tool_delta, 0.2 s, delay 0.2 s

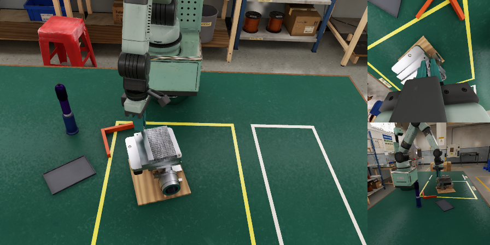R -104 692 696, 1 100 1, 23 -1 97, 12. Camera 869, 3 70 72, 100 -5 0

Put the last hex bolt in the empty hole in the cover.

R500500500500500500494
